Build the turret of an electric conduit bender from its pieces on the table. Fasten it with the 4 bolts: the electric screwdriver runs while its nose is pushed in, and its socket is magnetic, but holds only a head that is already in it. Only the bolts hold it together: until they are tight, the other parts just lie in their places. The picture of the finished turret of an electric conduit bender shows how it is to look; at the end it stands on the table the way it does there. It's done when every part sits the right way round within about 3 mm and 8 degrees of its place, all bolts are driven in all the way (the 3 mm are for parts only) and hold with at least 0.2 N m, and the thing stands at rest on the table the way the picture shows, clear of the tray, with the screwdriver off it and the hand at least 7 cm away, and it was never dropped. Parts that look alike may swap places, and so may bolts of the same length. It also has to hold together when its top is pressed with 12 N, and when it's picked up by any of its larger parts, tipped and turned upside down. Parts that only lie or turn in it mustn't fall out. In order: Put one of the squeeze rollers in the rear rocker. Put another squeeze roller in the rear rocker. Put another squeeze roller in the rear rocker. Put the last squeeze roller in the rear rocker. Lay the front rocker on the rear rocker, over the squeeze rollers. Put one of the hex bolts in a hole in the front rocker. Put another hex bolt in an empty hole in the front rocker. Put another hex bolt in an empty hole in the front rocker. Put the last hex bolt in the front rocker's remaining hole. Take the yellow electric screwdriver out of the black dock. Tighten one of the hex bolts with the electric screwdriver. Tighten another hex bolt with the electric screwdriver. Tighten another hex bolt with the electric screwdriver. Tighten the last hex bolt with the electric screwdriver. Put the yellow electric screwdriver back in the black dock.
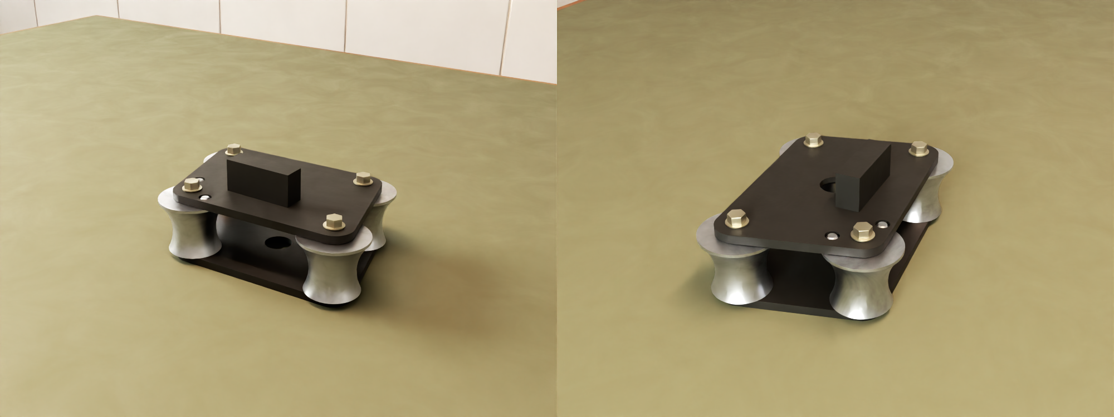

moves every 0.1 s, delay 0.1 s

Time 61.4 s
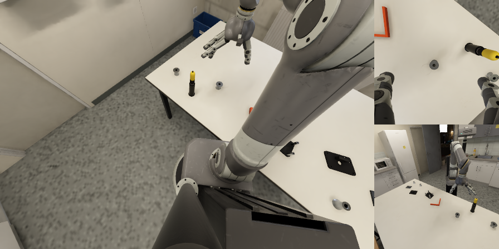C568 R554619384498600499403498523152t500407676i530625657m500590678r470625657e548526289 E507568

R483500501500497499500 B500500472
R482500501500496500500 B500500482
R481499500500496500500 B500500491
R480499500500496500500
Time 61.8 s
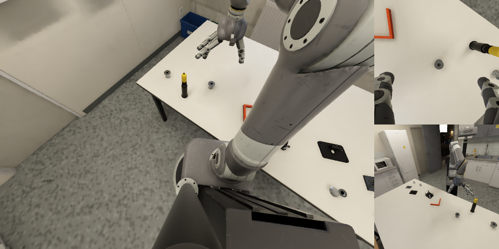C568 R547619385498600499402498518152t500407676i530625657m500590678r470625657e547526289 E507568

R482500500500496500500
R489500500
R496500500
hold
